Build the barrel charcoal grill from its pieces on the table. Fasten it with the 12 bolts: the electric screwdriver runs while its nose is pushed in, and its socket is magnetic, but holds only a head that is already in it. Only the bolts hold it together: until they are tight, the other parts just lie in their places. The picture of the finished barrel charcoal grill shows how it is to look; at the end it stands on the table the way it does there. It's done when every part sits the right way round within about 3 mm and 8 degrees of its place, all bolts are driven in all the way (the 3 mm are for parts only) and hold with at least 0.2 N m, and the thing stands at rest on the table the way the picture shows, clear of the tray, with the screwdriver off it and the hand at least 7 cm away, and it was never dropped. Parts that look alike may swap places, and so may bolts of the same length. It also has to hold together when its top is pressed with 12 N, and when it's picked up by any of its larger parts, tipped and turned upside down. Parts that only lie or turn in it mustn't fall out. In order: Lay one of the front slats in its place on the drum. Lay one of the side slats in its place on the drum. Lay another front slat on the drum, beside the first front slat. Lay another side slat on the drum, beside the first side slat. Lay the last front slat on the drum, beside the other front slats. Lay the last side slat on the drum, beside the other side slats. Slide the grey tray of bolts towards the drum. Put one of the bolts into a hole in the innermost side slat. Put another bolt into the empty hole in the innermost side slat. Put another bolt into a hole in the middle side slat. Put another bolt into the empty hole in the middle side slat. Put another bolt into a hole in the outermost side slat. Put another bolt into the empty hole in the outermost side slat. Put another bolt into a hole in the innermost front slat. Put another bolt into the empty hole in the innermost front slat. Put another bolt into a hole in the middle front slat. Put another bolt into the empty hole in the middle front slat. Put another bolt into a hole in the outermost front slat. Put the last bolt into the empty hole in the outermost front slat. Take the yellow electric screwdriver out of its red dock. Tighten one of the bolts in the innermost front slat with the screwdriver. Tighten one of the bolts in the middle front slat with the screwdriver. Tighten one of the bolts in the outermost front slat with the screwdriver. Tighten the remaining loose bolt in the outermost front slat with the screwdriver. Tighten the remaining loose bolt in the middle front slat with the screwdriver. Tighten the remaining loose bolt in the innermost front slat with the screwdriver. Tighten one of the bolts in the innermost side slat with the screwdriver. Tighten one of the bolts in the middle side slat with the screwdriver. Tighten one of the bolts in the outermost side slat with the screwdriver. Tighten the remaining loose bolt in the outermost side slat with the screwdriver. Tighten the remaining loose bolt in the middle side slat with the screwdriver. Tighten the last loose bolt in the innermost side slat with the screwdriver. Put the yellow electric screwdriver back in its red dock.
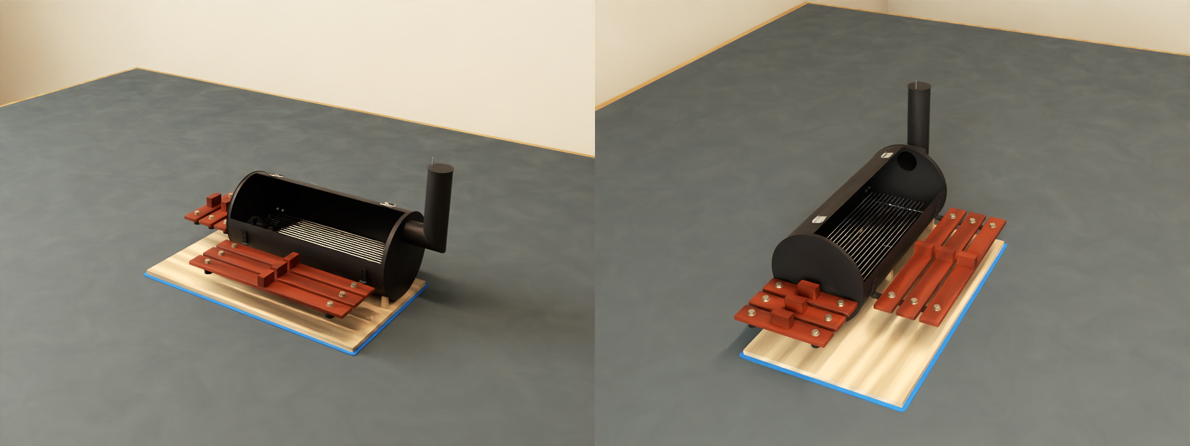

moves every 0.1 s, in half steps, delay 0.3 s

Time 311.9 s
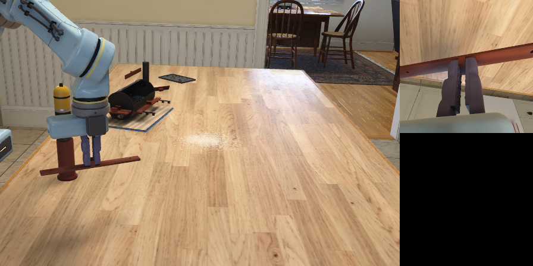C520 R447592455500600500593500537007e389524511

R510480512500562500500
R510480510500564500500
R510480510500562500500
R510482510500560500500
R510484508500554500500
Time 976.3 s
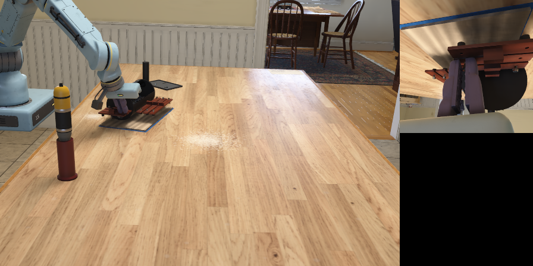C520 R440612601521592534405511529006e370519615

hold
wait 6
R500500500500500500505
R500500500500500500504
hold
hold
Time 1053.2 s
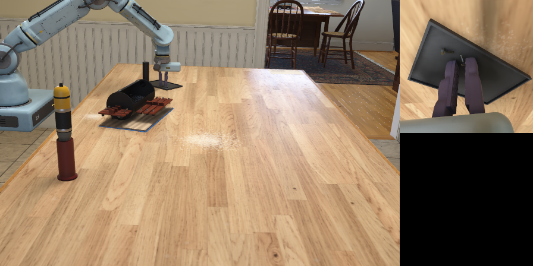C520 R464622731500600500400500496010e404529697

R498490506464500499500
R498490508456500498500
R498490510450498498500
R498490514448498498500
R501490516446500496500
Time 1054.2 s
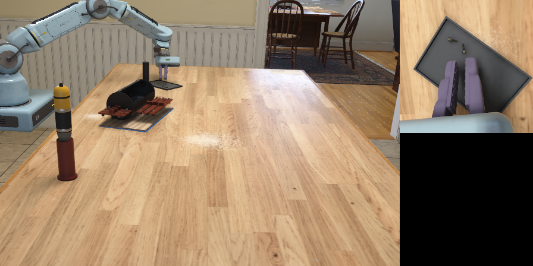C520 R463616736504576435400500494010e397543729

R498502504482500499500
R500502502492500500500
hold
hold
hold
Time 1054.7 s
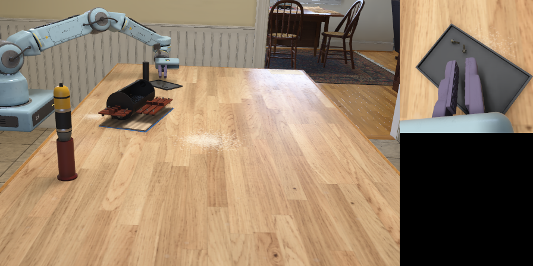C520 R463615738505555417400500494010e395558741

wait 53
R500502496
R501510484498498500500
R505522470e511486480
R505528464500496500500
R503528466500494500500e515480471
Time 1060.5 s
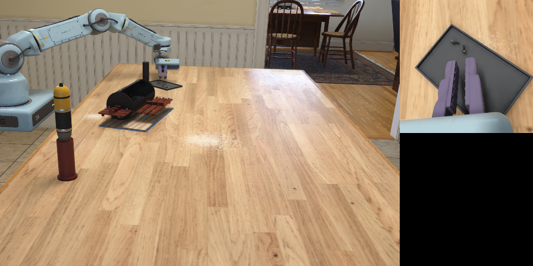C520 R463616738505555416400500494010e395559741

R497520480
R500510490502498500500
hold
hold
hold
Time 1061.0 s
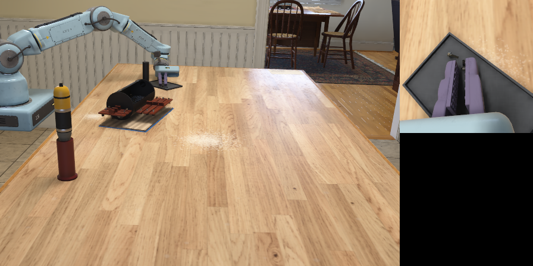C520 R464622730508555417400500490010e398555735

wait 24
R500500500500500500497
hold
hold
R500500500500500500497
hold
hold
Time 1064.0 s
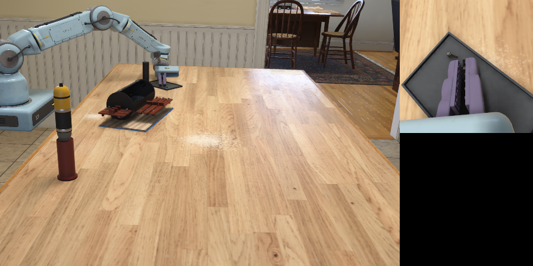C520 R464622730508555417400500490007e399555735

hold
hold
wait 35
R500496500
R500486500
R502480498
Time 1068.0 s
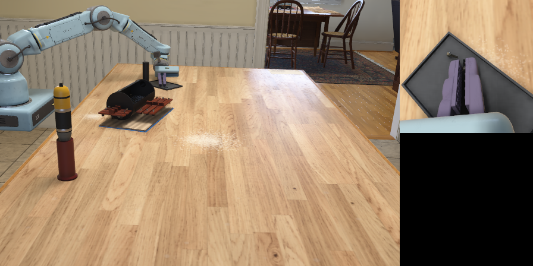C520 R464622730508555417400500490006e399555735

R506480490504500500500
R511480478508502500500
R519472459514504502500
R524466445518506501500
R530464429522508501500
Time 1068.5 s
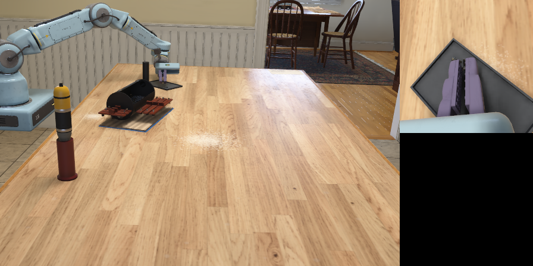C520 R465618728508557418400500490006e398552734

R533468419524508501500
R535468411526506501500
R529472409526506501500
R525474403526508501500
R519480403526508501500
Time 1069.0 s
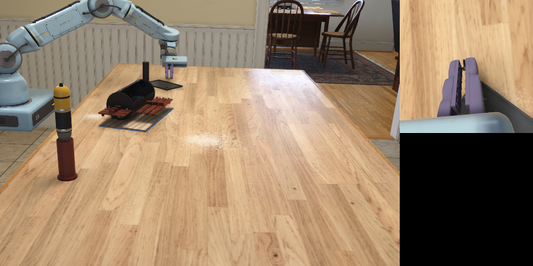C520 R472609710503571430400500496006e402540719

R513482404526508499500e503466404
R509482402526508499500
R503484398526508499500
R497484400526506497500
R489486400526506497500
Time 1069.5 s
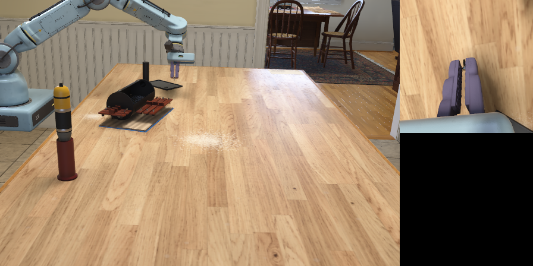C520 R478603684498586449400500503006e405530694

R485490404526508499500
R481494405526508499500
R479494403526508497500
R475496405526508497500
R469498403526508497500
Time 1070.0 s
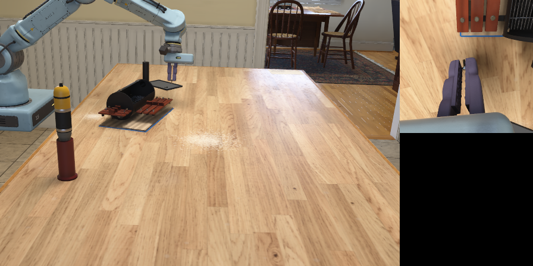C520 R475600656497596472401499510006e401522670

R459500405526508495500
R453502410526508495500
R451504410526506495500
R447506412526508495500
R445508418524508495500
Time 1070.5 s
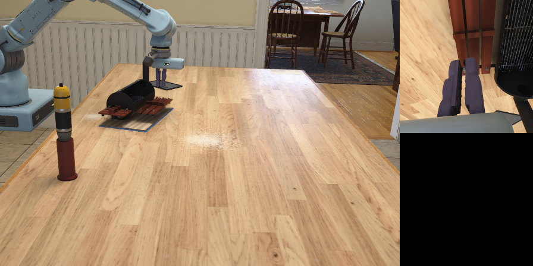C520 R465599628499600499402500518006e391518643

R441514422524508495500
R439520424526508495500
R440522434526506495500
R442524446522506495500
R455522462516506495500
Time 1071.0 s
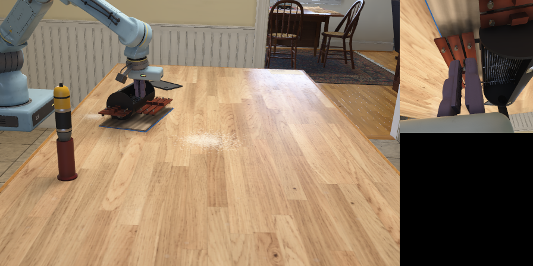C520 R451602607504598520403499524006e381518626

R469520475512504496500
R482514489508502498500
R492506496
hold
hold
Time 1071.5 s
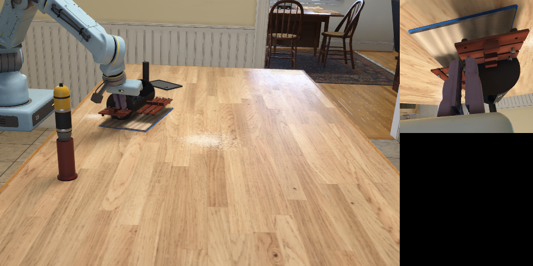C520 R439608596510593536404499528006e370522611

hold
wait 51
R500506500
R500516502
R500518502
hold
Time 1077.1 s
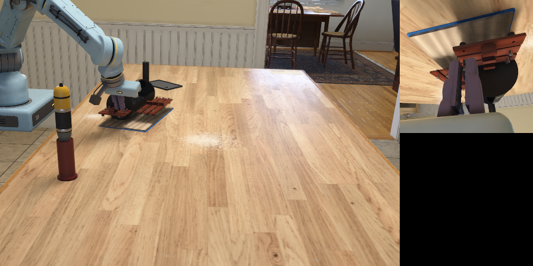C520 R438608595510593536404499528006e370523611

R498502500
hold
hold
hold
hold
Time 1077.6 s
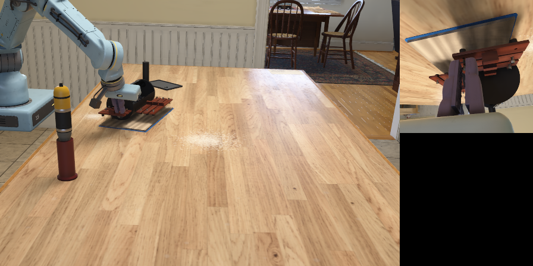C520 R438611596510593536404499529006e370524611

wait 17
R500502500
R500504500500500498500
R500508500500500496500
R500508500500500496500
hold
hold
hold
hold
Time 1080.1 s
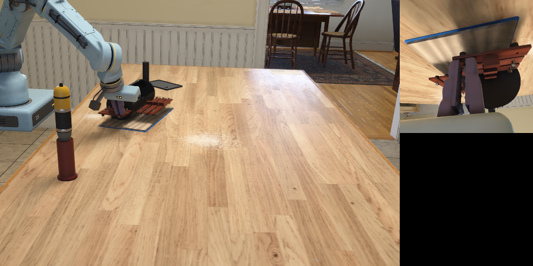C520 R438612596512593536404501528006e370524610

hold
hold
hold
hold
hold
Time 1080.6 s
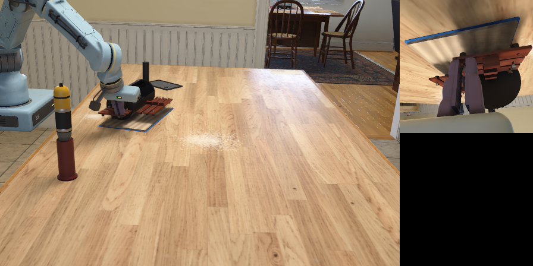C520 R438612596512592536404501529006e370524610

hold
hold
hold
hold
hold
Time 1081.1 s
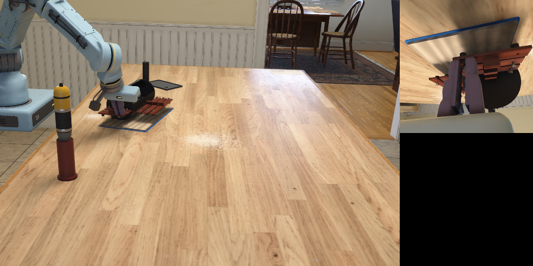C520 R438612596512592536404501529006e370524610

hold
hold
hold
hold
hold
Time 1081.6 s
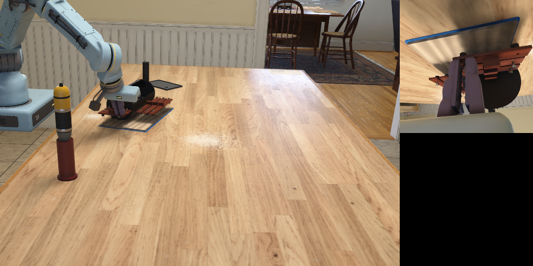C520 R438612596512592536404501529006e370524610

hold
hold
hold
hold
hold
R500500500500500500504
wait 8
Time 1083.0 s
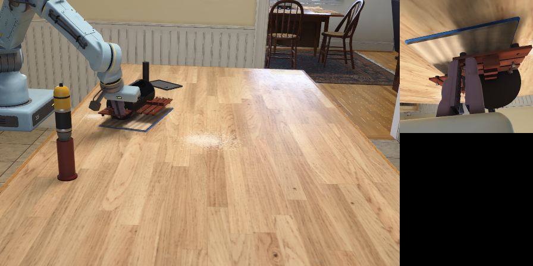C520 R438612596512592536404501529011e370524610

hold
hold
hold
hold
hold
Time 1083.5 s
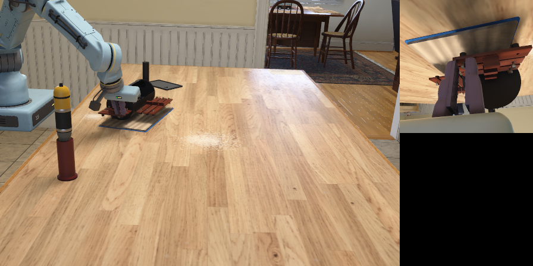C520 R438612596512592536404501529010e370524610

hold
hold
hold
hold
hold
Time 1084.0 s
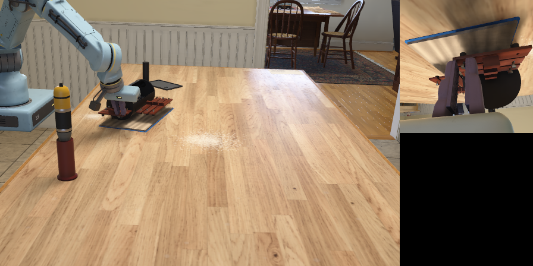C520 R438612596512592536404501529010e370524610

hold
hold
hold
hold
hold
